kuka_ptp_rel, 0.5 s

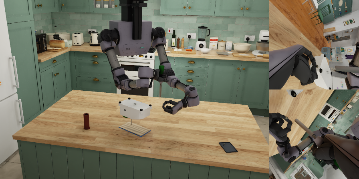R joints 25 -9 86 -111 109 7, 470 59 405, 38 92 -14, -89 32 -31, 0, tips 33 78 94, 26 110 122, 5 37 67, -11 32 64, -25 27 65. L joints 27 -2 61 71 -105 26, 444 27 214, -74 -67 8, -51 63 58, 0, tips 15 -39 108, 21 -50 109, 5 -43 68, -12 -41 60, -27 -39 54. Torso joints 576. Base. Camera 1794 -913 901, -83 44 -33, 47 88 1

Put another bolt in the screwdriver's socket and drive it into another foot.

R: PTP_REL {A1 -0.15, A2 -0.17, A3 0.11, A4 -0.11, A5 -0.02, A6 0.00}
R: SET_index({index_x -0.1, index_y 1.2, index_z -1.1})
L: PTP_REL {A1 -0.21, A2 0.13, A3 0.31, A4 0.08, A5 -0.11, A6 0.12}
SET_base({forward 1.3, left -1.4, turn_left -0.12})
